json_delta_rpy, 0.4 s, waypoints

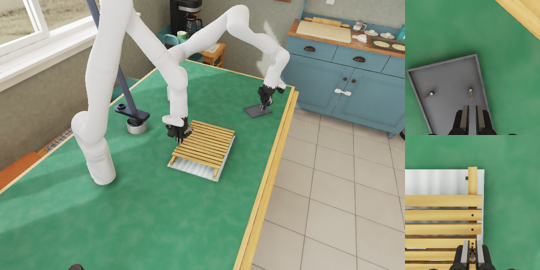R 285 -61 96, 1 0 -100, -100 -7 -1, 7. L 570 443 54, -4 -3 -100, 61 -79 0, 8. Camera 678 -801 889, -26 69 -67, 91 40 5

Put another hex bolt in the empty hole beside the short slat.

{"right": {"position": {"x": 0.0, "y": 1.1, "z": -4.9}}, "left": {"position": {"x": 0.6, "y": 1.1, "z": -5.9}, "rotation": {"roll": 0.5, "pitch": 0.0, "yaw": 1.9}, "grip": 0.11}}
